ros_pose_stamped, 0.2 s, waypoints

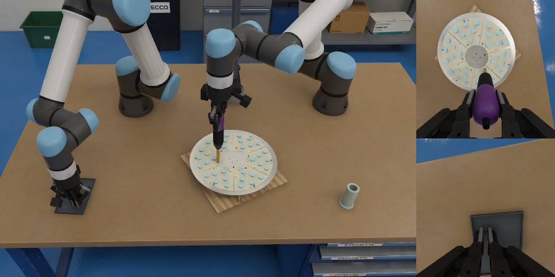R 580 -551 37, 0 0 -100, -17 -99 0, 6. L 438 -85 253, 1 1 -100, 94 -35 1, 35. Camera 1305 -138 1034, -71 2 -70, 2 100 0
right_pose: {position: {x: 0.5800, y: -0.5512, z: 0.0373}, orientation: {x: 0.996, y: -0.085, z: 0.002, w: 0.002}}
right_gripper: {position: 0.0057}
left_pose: {position: {x: 0.4380, y: -0.0850, z: 0.2535}, orientation: {x: -0.821, y: -0.571, z: -0.007, w: 0.001}}
left_gripper: {position: 0.0349}

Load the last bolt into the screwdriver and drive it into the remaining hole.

right_pose: {position: {x: 0.5800, y: -0.5515, z: 0.0315}, orientation: {x: 0.997, y: -0.082, z: 0.003, w: 0.005}}
right_gripper: {position: 0.0000}
left_pose: {position: {x: 0.4380, y: -0.0849, z: 0.2547}, orientation: {x: -0.821, y: -0.571, z: -0.007, w: 0.001}}
left_gripper: {position: 0.0252}
